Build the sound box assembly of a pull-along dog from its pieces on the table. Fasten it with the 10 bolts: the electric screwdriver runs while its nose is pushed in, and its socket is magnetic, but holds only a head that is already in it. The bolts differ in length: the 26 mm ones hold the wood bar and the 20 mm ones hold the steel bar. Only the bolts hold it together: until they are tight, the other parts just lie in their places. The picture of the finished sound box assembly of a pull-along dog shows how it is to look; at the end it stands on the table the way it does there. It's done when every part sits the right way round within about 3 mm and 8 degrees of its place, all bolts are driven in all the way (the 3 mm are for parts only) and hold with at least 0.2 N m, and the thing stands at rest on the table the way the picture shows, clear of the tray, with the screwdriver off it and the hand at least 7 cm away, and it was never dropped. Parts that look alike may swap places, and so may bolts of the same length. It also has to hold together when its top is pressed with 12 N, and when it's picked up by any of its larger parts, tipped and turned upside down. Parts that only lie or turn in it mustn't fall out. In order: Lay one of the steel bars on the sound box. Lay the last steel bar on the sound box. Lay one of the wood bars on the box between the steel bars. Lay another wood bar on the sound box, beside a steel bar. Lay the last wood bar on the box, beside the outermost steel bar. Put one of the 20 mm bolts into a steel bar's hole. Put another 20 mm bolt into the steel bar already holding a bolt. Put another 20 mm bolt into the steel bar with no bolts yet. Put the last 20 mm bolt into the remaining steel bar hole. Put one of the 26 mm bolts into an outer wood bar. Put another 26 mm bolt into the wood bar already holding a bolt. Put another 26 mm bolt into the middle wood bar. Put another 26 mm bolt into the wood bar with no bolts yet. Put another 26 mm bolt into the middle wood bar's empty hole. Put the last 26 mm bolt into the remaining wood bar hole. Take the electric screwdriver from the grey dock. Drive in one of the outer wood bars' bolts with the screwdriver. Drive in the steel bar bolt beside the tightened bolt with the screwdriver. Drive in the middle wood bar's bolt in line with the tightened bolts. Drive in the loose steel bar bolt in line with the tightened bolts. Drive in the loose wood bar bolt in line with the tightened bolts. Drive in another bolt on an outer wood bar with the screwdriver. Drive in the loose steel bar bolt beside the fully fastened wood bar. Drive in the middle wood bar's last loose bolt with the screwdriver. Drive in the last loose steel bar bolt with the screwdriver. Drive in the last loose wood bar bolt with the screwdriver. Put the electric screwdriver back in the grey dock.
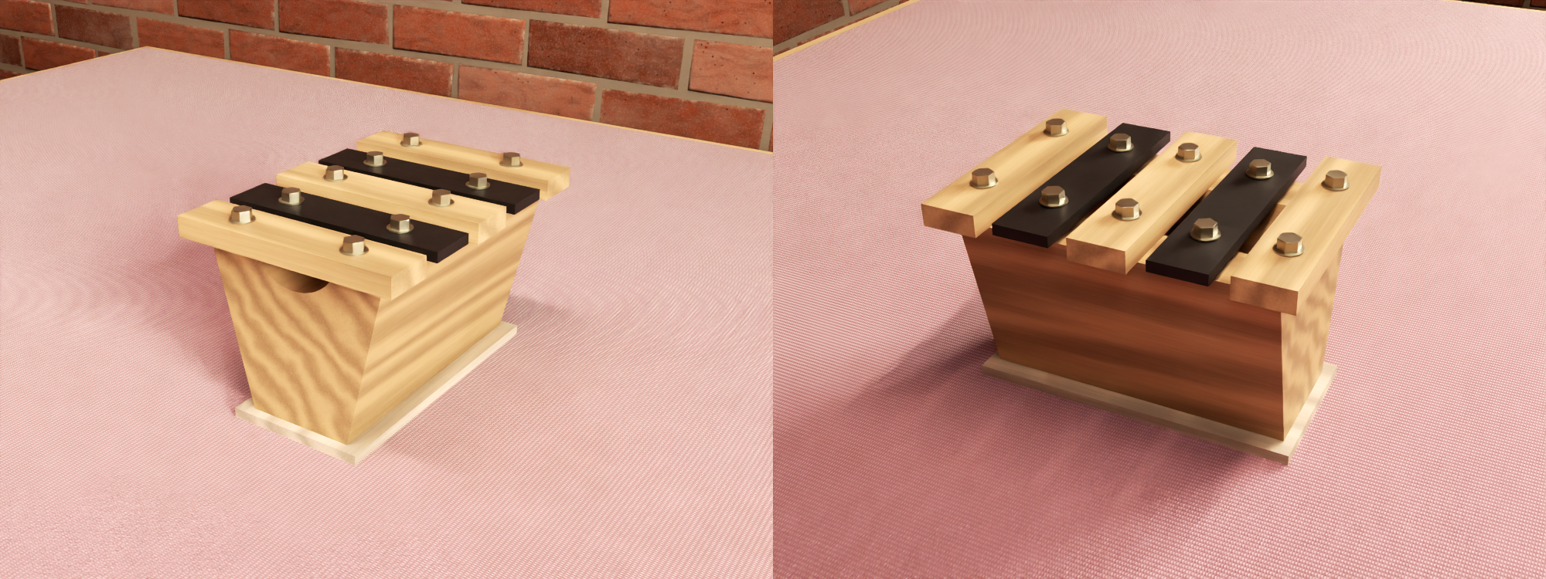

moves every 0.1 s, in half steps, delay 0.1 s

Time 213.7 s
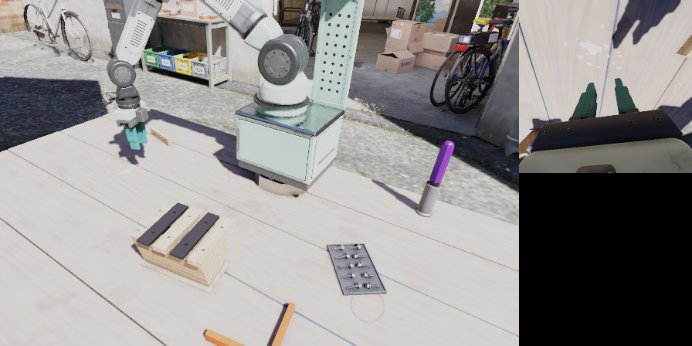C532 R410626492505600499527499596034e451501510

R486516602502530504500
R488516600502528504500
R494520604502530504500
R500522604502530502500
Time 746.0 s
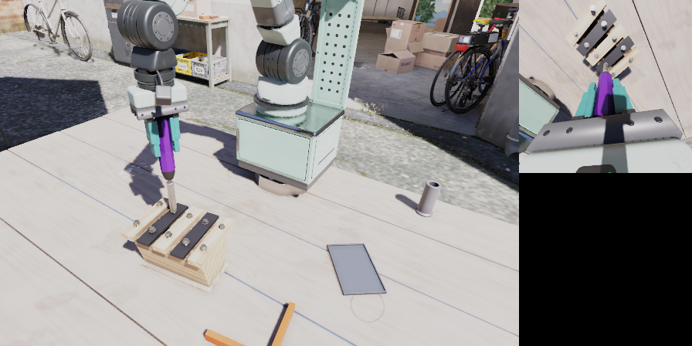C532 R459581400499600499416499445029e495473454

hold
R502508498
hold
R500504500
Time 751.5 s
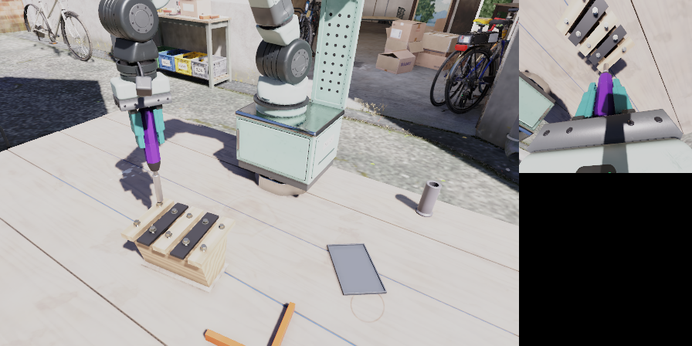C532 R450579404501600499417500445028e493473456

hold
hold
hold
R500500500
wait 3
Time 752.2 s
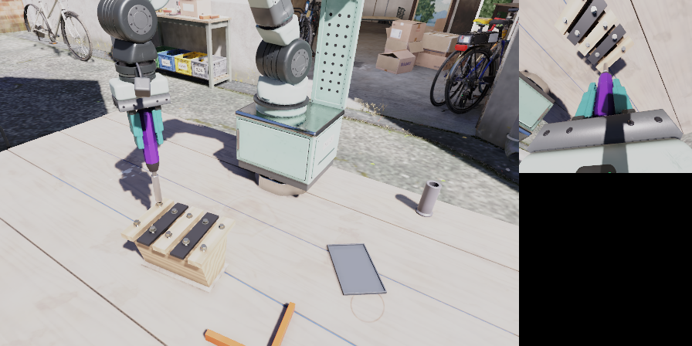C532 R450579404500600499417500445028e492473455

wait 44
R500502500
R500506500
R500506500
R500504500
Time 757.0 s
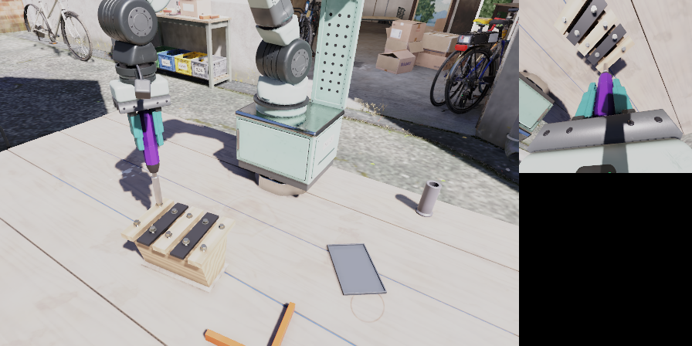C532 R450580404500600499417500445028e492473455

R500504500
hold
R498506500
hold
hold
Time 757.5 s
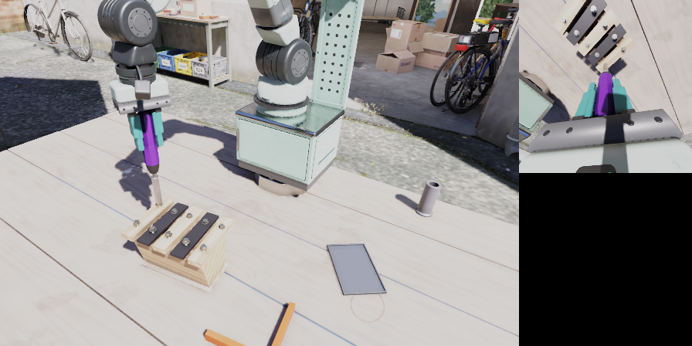C532 R450580404500600499417500445028e492474455

hold
R500506500
hold
hold
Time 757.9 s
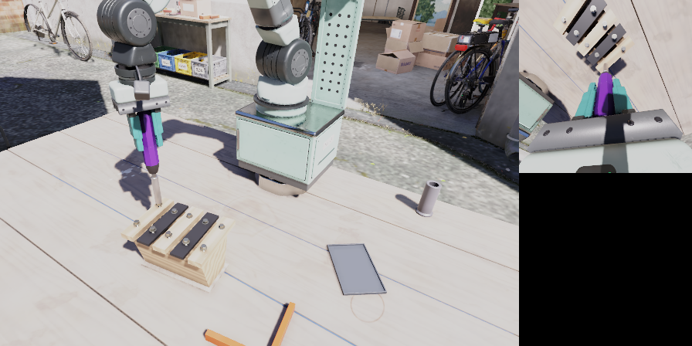C532 R450581404500600499417500445028e492474455

R502506500
R502508500
hold
R502506500
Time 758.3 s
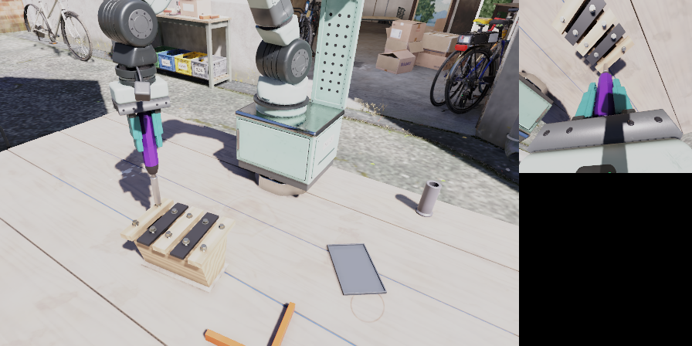C532 R450581404500600499417499445028e492474455

R500502500
hold
hold
R498504502
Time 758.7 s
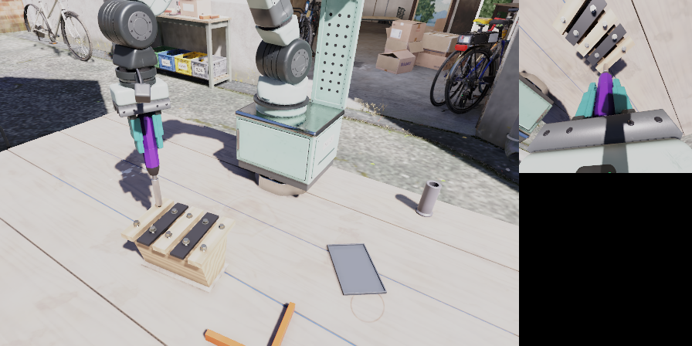C532 R450582404500600499417500445028e491474454

R498506502
hold
hold
hold
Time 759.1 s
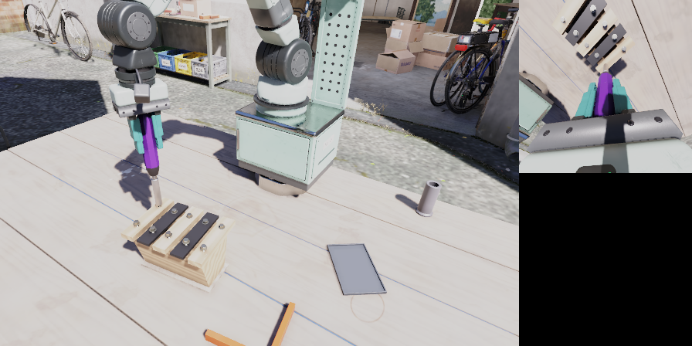C532 R450582404501600499417500445028e491474454

R500506502
hold
hold
R500506500
hold
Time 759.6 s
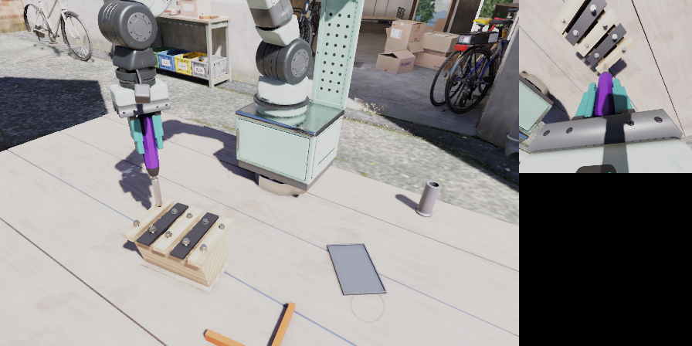C532 R450582404501600499417500445028e491474454

hold
R500506500
hold
hold
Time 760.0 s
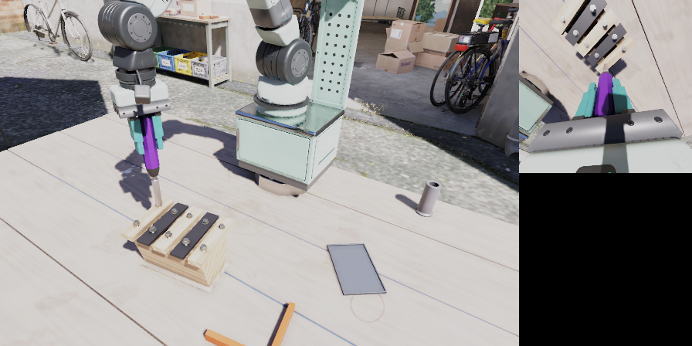C532 R450582404501600499417500445028e491474454

R500506500
hold
R500506500
hold
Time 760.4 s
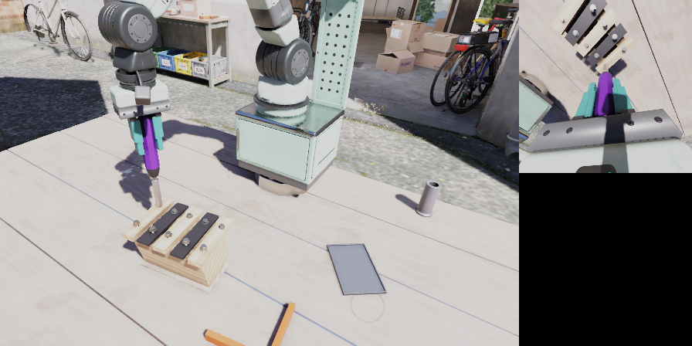C532 R450583404501600499417500445028e491474454

R500506500
hold
R500508500
hold
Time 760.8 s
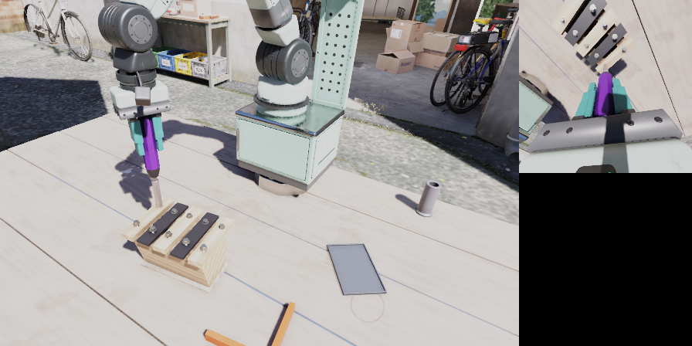C532 R450583404501600499417500445028e491475454

R500508500
hold
R500506502
R500506502
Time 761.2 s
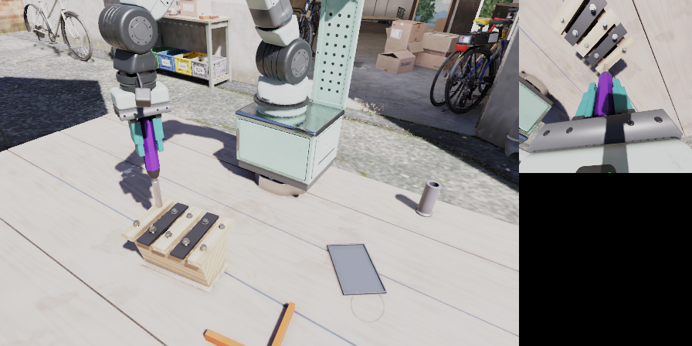C532 R450583404501600499417500445028e491475454

hold
hold
R498506500
hold
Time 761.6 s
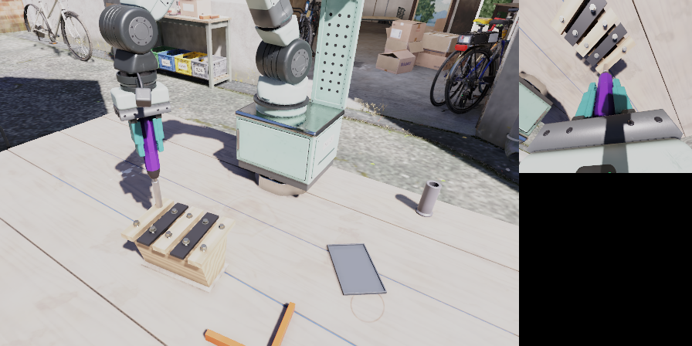C532 R450584404501600499417500445028e491475454

R500508500
hold
hold
hold
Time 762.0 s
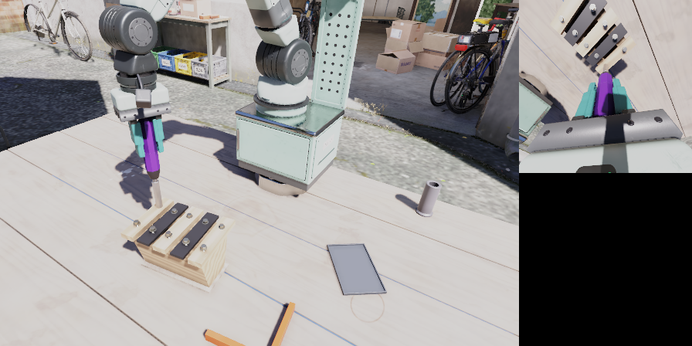C532 R450584404501600499417500445028e491475453

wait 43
R500502500
R500496500
R500490500
R500484502
R500474500
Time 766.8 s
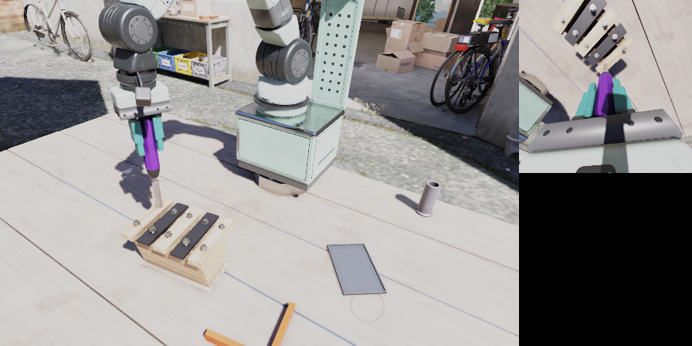C532 R450583404500600499417500445028e491474454

R498470496
R493480484
R485488469
R480494455e477520475
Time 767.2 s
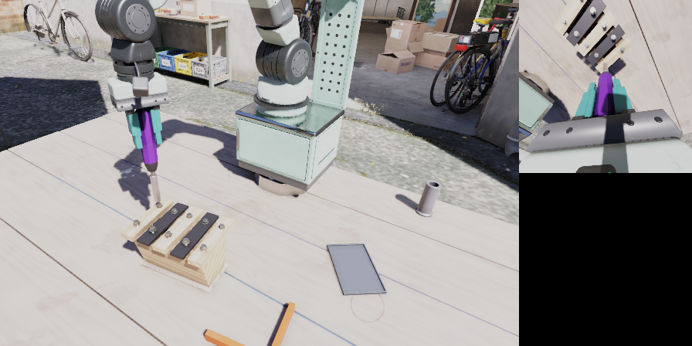C532 R449579403500600499417500445028e492474455

R476496445
R476500445
R480502447
R487504464
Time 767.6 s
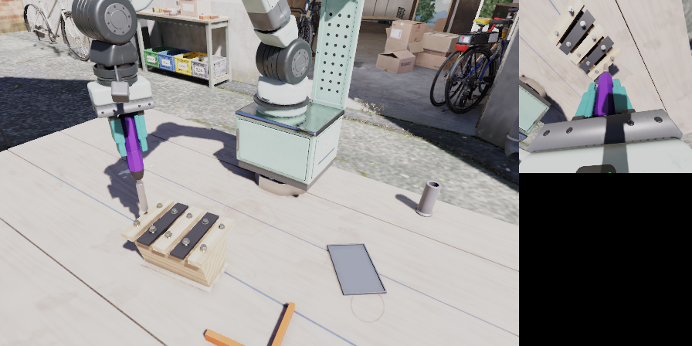C532 R445578392501600500417500445028e487478449

R493504480
hold
hold
hold
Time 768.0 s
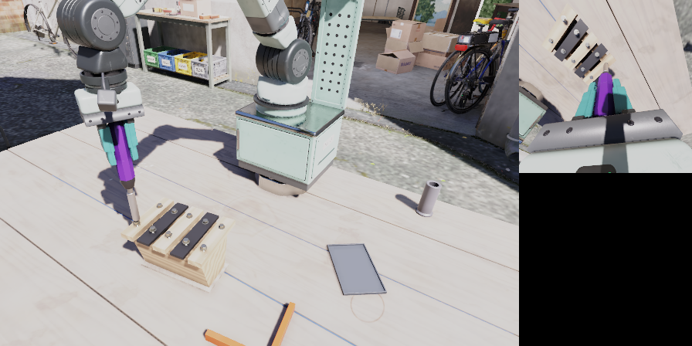C532 R443579387500600499417500445028e485481445

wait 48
R500500500
R500504498
R498506498
R498506500
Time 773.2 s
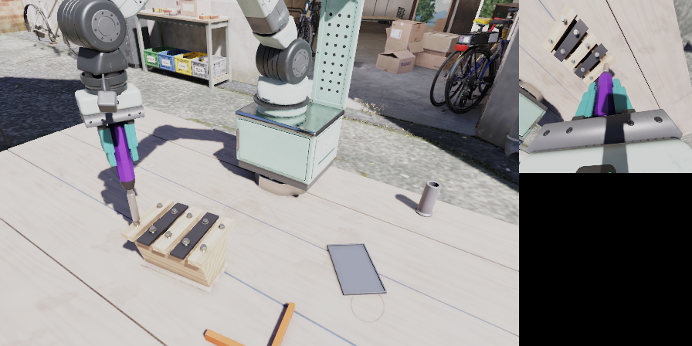C532 R443580387500600499417500445028e485481445

R500504500
R500504500
hold
R500502500
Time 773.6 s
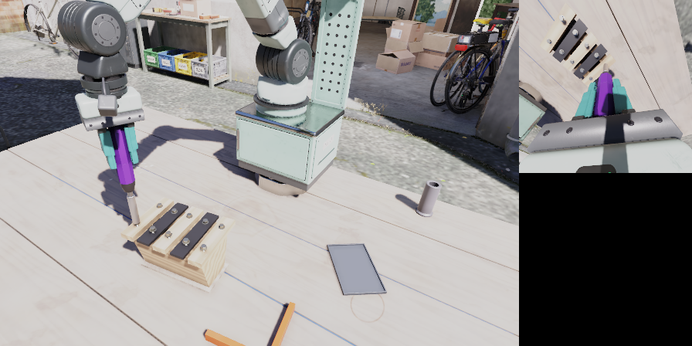C532 R442581387500600499417500445028e485482444

hold
R500500500
R500500500
R498500500
hold
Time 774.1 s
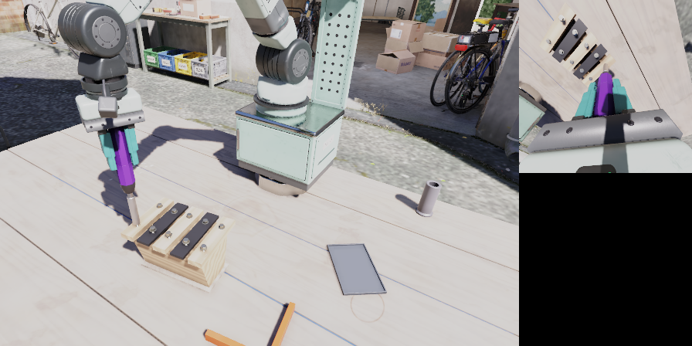C532 R442582387500600499417500445028e485482444

R500500500
hold
R500502500
R500502500
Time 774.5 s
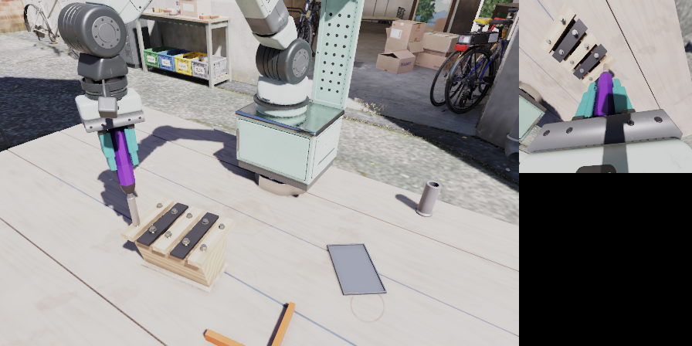C532 R442582387501600499417500445028e484482444

hold
R500504500
hold
R500506500
hold
hold
R500506500
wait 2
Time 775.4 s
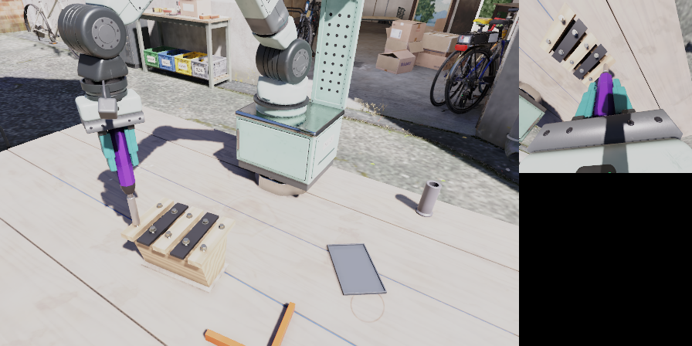C532 R442582387501600499417500445028e484482444

R500506500
hold
hold
R500506500
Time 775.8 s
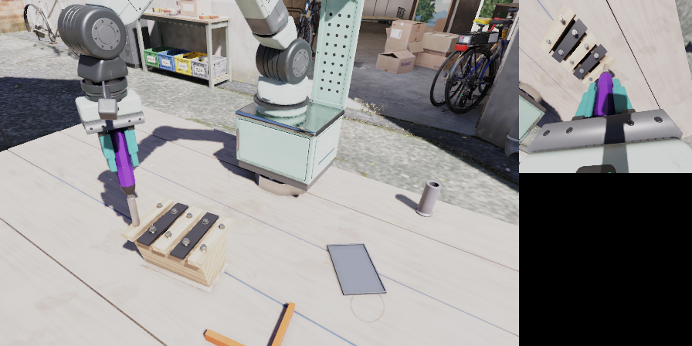C532 R442582387501600499417500445028e484482444

R500508500
hold
hold
R500506500
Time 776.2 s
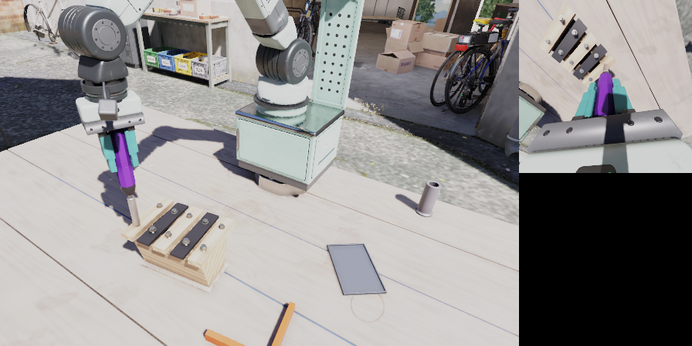C532 R442582387501600499417500445028e484483444

hold
hold
R498506500
R498508500
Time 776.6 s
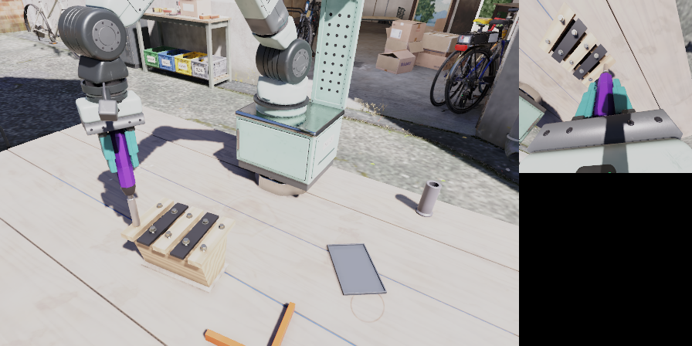C532 R442583387501600499417500445028e484483443

hold
R500506500
R500506500
R500508500
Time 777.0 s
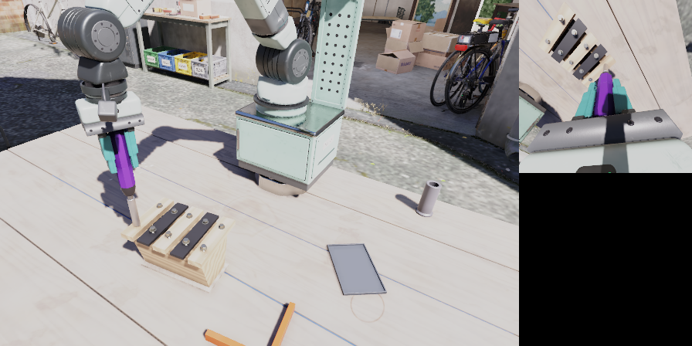C532 R442583387501600499417500445028e484483443

hold
hold
R500506502
R500508502
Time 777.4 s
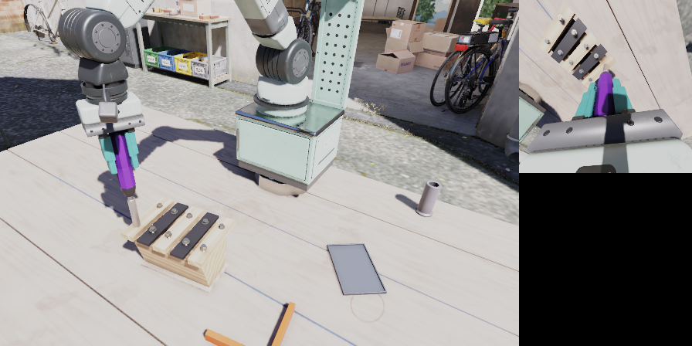C532 R442583387501600499417500445028e484483443

hold
R500508500
hold
R500508500
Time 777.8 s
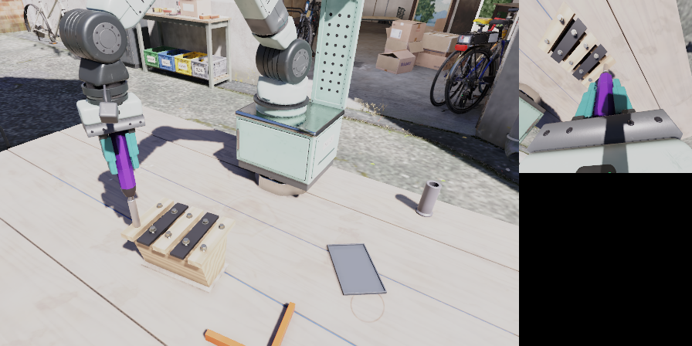C532 R442584387501600499417500445028e484483443

hold
hold
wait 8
R500504500
R500498500
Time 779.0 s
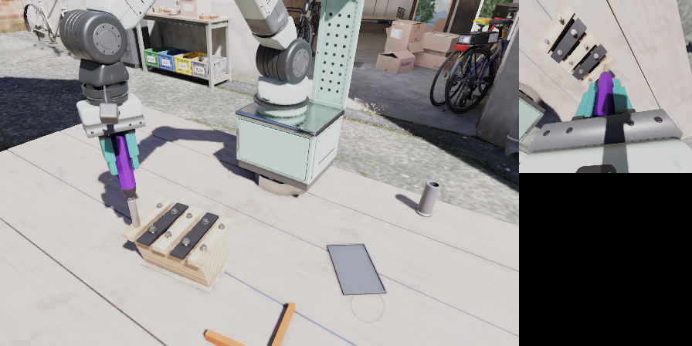C532 R442584387501600499417500445029e484483443

R500492500
R500486500
R502478498
R506474496
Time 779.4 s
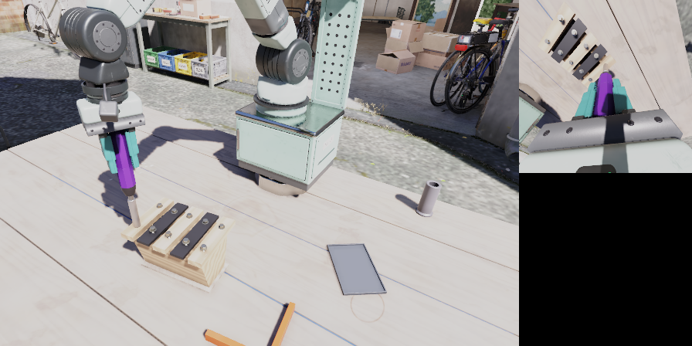C532 R442583387500600499417500445029e484482444

R516480493
R528488489
R539496485
R541500485
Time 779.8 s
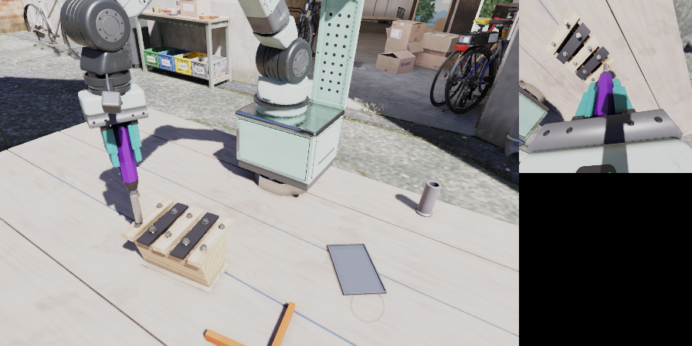C532 R447579385500600499417500445029e488481444

R530502487
R516502495
hold
hold
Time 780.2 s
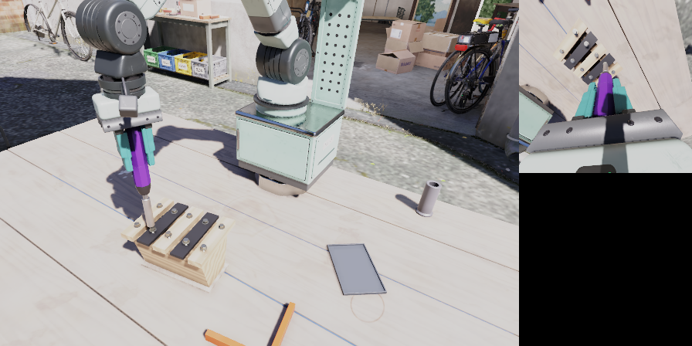C532 R452579383500600499417500445029e490480443

hold
hold
R500498498
hold
R500498500
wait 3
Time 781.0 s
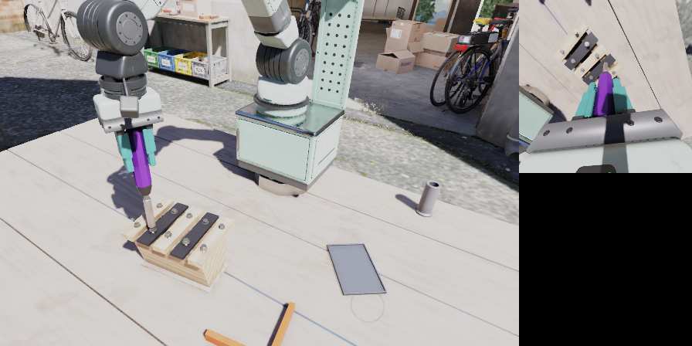C532 R452579383500600499417500445029e490480443

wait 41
R500502500
R500504498
R500506498
R498504500
R498504500
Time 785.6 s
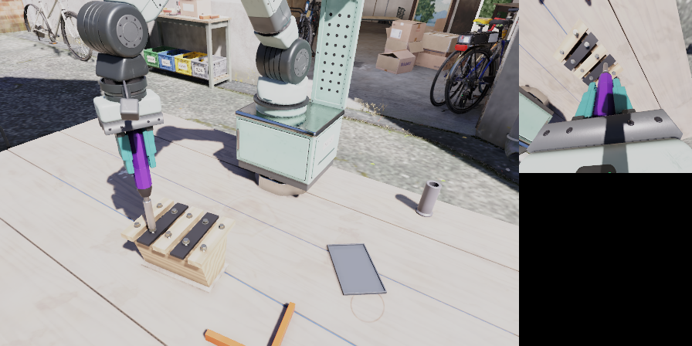C532 R452580383500600499417500445029e489481443

R498504500
hold
R500500500
R500500500
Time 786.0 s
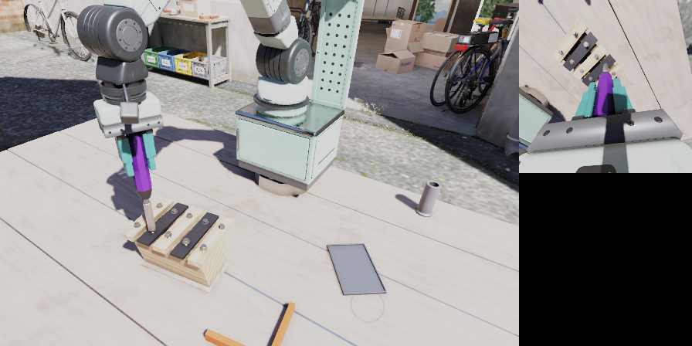C532 R452582383501600499417500445029e489481442

hold
hold
R500500500
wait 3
R500502500
hold
hold
R500504500
hold
hold
R500504500
R500506500
hold
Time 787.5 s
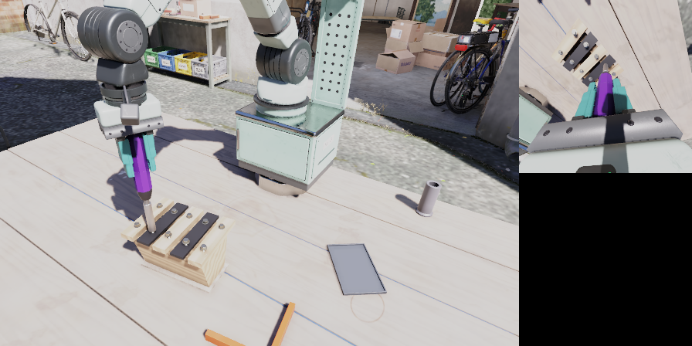C532 R452582383501600499417500445029e489481442

hold
R500506500
hold
hold
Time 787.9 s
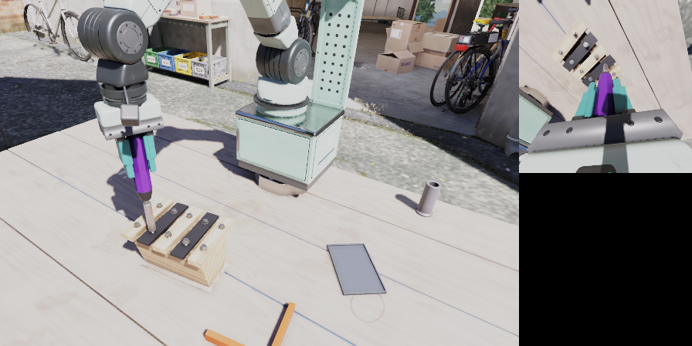C532 R452583383501600499417500445029e489481442

R500506500
hold
R500508500
hold
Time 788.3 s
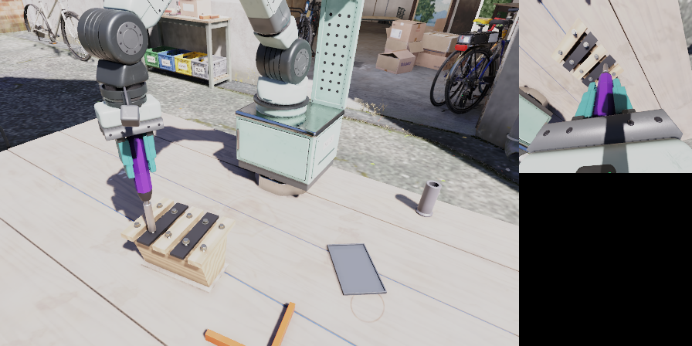C532 R452583383501600500417500445029e489481442

hold
hold
R500506500
R500508500
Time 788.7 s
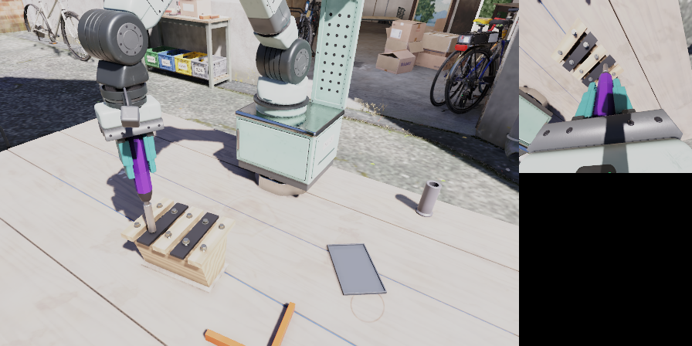C532 R452583383501600500417500445029e489482442

hold
R500508502
hold
R500506500
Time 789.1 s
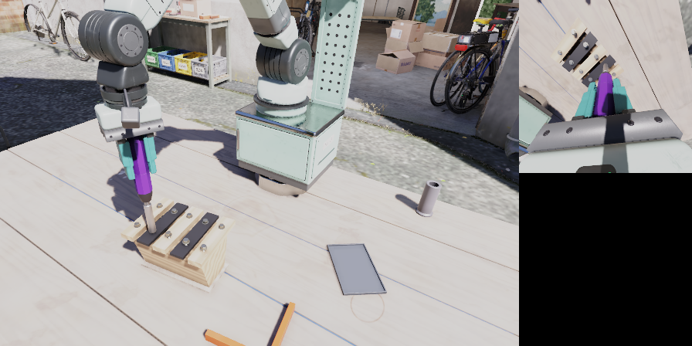C532 R452583383501600499417500445029e489482441

hold
R500506500
hold
R498508500
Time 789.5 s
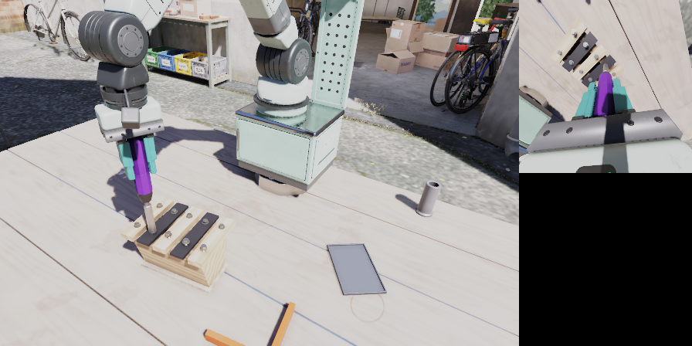C532 R452584383501600499417500445029e488482441

hold
hold
R500506500
hold
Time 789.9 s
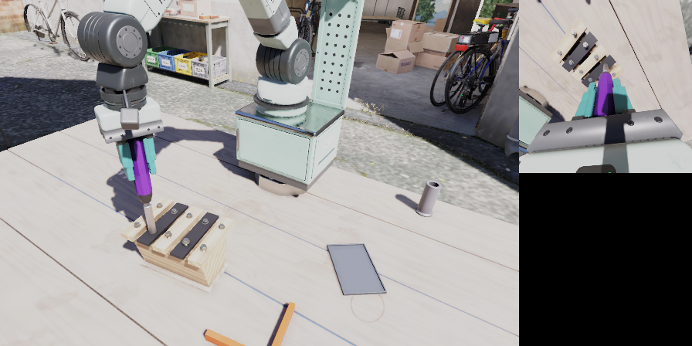C532 R451584383501600500417501445029e488482441

R500508500
hold
hold
R500506500
